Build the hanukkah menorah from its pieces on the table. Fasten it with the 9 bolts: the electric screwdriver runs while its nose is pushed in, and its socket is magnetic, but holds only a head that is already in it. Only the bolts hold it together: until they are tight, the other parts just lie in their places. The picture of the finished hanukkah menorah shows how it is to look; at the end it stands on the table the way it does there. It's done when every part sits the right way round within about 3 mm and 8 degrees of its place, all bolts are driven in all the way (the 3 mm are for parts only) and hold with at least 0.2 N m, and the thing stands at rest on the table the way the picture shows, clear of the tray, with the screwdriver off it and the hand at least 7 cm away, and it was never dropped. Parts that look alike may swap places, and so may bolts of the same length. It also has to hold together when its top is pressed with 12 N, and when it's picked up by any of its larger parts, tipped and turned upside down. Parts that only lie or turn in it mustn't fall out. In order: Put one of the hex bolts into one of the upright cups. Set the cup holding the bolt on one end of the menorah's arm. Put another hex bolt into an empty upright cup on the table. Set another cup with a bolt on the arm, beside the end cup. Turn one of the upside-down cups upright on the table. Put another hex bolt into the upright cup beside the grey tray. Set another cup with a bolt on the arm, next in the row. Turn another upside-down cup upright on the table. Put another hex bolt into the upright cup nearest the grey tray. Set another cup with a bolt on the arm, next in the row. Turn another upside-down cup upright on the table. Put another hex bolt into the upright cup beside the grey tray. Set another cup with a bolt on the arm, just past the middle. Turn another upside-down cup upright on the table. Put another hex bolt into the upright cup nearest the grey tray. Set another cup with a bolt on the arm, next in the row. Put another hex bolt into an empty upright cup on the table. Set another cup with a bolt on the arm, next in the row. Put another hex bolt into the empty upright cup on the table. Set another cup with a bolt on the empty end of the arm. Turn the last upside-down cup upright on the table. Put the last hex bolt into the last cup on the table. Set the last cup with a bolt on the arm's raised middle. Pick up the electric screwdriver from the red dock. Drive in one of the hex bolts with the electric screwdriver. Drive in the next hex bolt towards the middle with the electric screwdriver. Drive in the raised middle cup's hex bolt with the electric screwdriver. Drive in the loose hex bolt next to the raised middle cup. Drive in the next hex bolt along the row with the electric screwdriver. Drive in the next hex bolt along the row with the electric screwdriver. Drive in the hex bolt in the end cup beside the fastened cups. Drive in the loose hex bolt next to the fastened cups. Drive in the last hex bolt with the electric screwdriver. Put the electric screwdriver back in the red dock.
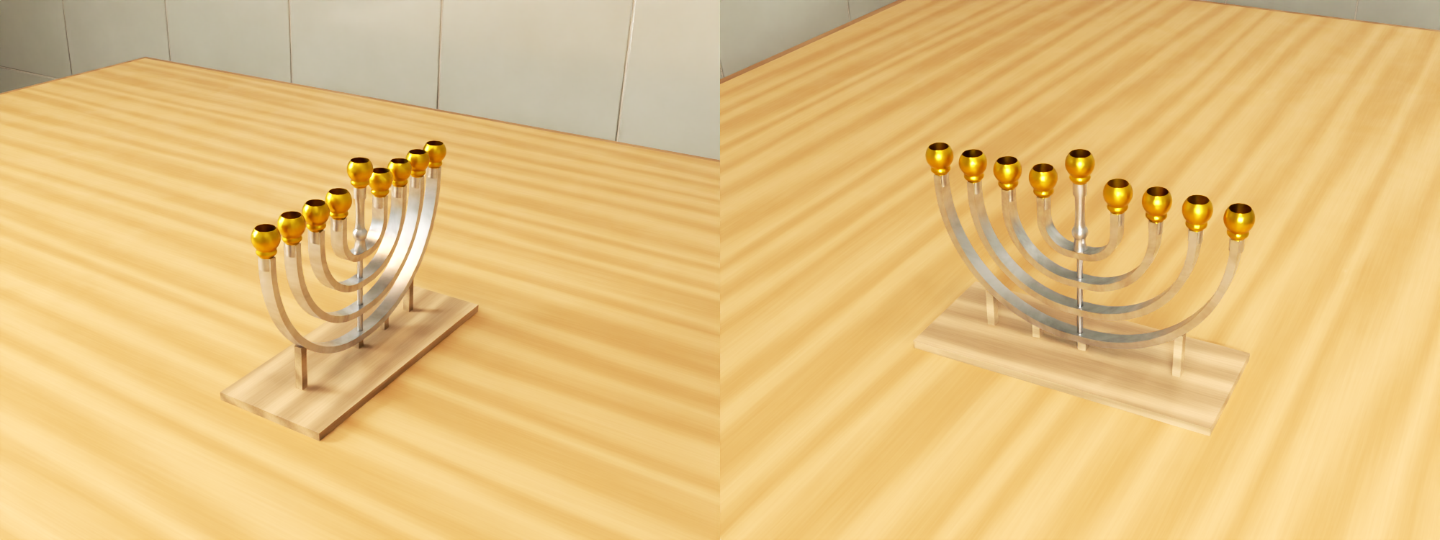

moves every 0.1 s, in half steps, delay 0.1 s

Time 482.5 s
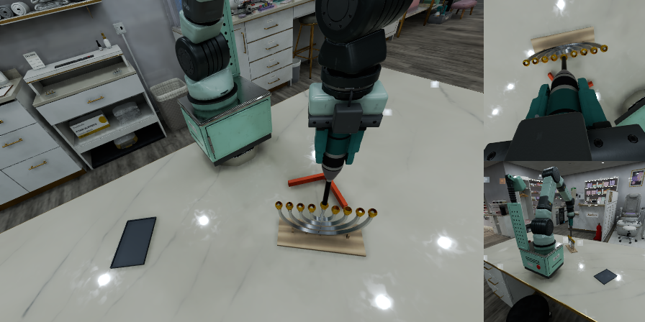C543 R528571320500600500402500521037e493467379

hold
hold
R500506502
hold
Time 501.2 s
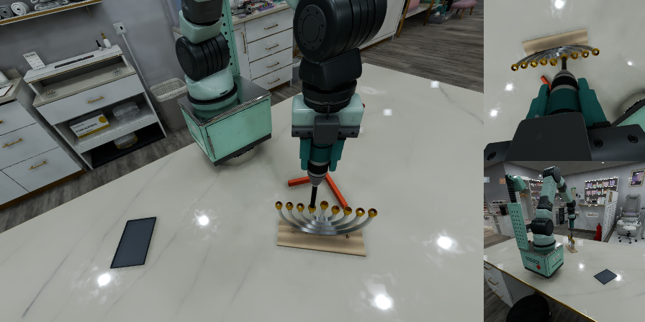C543 R522576321500600500402500521037e491467378

hold
R500506500500500500500
hold
hold
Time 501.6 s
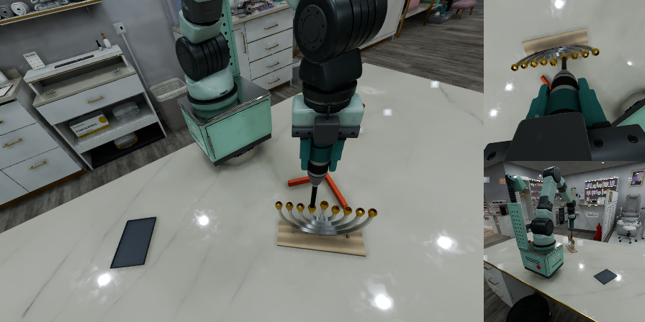C543 R522576321500600500402500521037e491467378

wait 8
R500504500500498500500
R500500500500494500500
R500490500500492500500
R500478502500488500500
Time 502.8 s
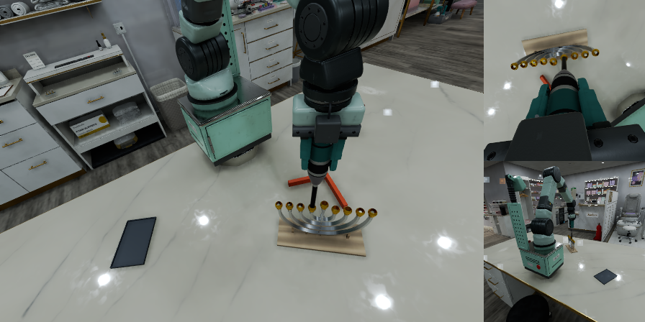C543 R522575321499600500402499519037e491467378

R498470502500490500500
R494466500
R484476503500504500500
R469488506500512500500
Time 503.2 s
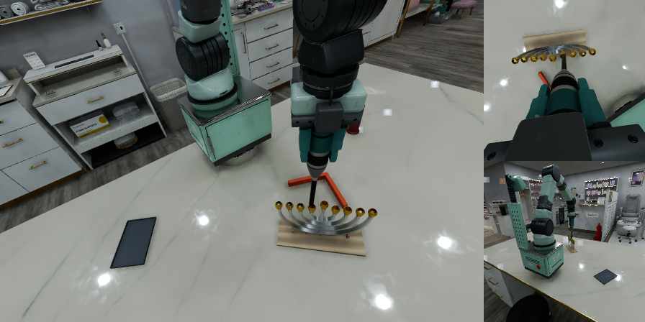C543 R521570322499600500401499514037e489465380

R467500508500514500500
R478508504
R492508501
R498504502500502500500
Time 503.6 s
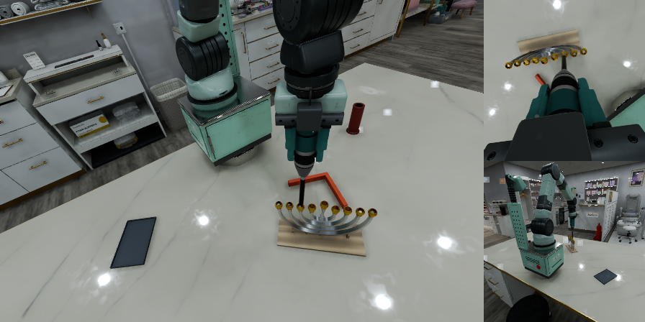C543 R516570323499600500402499521037e487464382

hold
hold
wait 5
R500498498
R500500496
